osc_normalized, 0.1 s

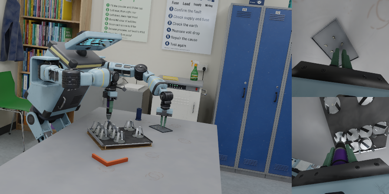R 430 -77 163, 1 1 -100, 81 -58 1, 33. L 639 298 32, -1 0 -100, 93 36 -1, 10. Base. Camera 1483 -1687 649, -44 88 -20, 88 47 11

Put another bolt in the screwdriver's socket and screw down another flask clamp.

[0.000, 0.000, 0.000, 0.000, 0.000, 0.000, 1.00, 0.000, 0.000, 0.000, 0.000, 0.000, 0.000, 0.82, 0.000, 0.000, 0.000]
